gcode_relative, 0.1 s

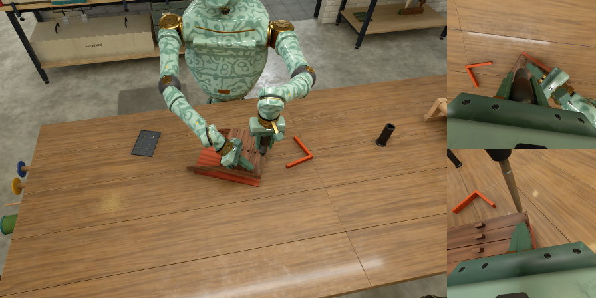R 636 150 91, 11 76 -64, 99 -14 1, 0. L 646 190 238, 0 0 -100, 17 -98 0, 34. Base. Camera 1370 120 1068, -64 -6 -77, -10 99 0

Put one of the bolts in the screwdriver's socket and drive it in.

T2 G91 G1 X2.0 Y0.2 Z-0.7 A0.0 B0.0 C0.0 S0.0
